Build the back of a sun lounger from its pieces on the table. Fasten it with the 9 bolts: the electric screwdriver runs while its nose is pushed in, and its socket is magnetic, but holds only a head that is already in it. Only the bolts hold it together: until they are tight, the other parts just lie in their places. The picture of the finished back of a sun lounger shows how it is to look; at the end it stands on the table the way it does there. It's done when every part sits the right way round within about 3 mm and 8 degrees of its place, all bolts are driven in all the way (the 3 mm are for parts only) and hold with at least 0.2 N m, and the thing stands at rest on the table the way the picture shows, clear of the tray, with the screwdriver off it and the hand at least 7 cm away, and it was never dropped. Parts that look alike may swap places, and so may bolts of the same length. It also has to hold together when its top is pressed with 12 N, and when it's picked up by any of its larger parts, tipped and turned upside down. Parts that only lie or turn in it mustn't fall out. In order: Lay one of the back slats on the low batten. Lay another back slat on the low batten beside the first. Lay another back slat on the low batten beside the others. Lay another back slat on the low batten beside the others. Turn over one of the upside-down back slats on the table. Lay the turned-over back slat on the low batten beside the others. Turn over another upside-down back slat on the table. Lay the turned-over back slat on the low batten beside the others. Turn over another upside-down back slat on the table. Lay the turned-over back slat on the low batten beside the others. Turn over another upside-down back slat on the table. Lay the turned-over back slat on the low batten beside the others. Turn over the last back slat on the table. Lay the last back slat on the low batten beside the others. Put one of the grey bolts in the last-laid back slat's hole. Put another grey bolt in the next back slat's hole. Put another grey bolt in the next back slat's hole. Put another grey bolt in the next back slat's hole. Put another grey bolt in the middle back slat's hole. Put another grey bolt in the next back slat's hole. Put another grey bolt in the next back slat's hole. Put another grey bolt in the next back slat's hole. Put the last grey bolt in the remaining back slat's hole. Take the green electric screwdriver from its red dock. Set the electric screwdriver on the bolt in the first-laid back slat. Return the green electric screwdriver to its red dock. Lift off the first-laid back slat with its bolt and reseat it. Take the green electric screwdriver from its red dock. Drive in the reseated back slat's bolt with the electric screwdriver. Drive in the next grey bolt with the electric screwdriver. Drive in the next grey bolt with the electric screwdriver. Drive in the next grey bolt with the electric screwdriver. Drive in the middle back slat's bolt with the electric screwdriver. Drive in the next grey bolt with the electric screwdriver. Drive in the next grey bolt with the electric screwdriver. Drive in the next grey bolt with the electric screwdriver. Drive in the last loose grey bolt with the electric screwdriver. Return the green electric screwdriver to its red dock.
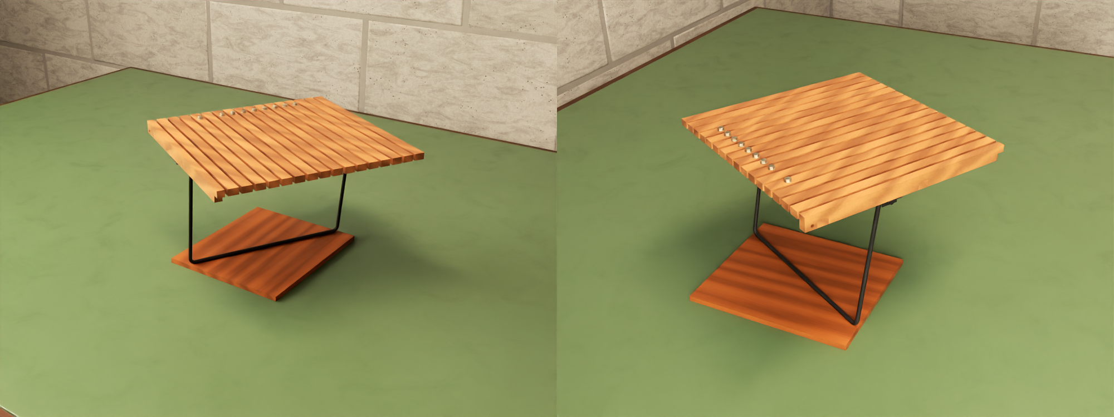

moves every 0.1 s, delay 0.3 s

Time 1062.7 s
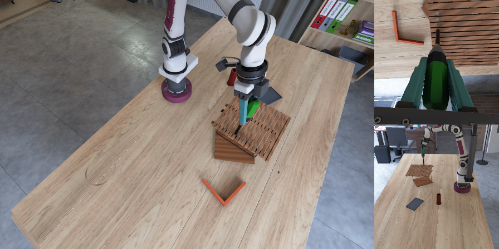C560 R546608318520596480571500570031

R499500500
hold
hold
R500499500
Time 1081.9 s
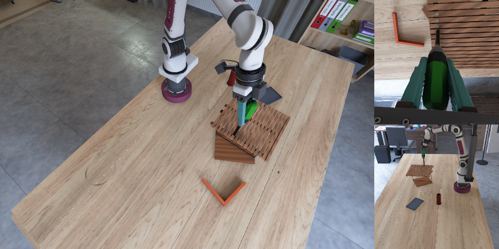C560 R546611318519596480571501570031

hold
hold
hold
hold
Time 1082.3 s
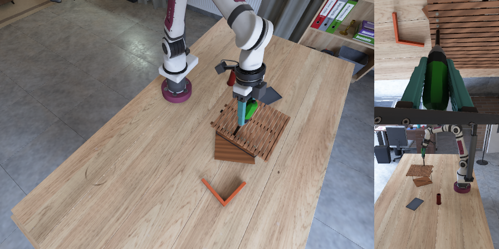C560 R546611318519596480571501570031

hold
hold
hold
R500500500
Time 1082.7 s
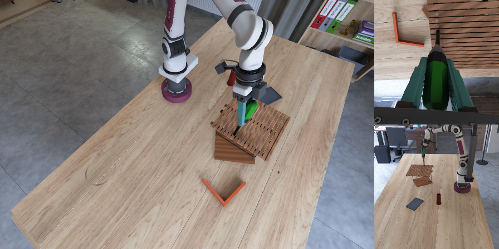C560 R546611318519596480571501570031

R499498499502500498500
R496499495504500496500
R493501492507500493500
R490502490509500491500
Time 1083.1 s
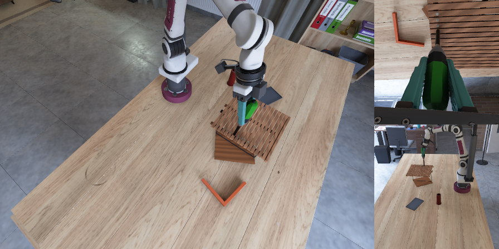C560 R546610318519596480571500570031

R488503489510501490500
R488504489511501489500
R488504489510501490500
R490505491509501491500
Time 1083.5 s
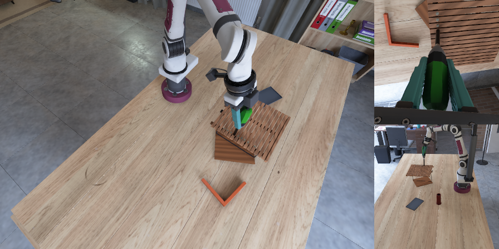C560 R542610315531595492570483570031

R492504492508500492500
R494501494505500495500
R496497496502500498500
R500492499499500501500
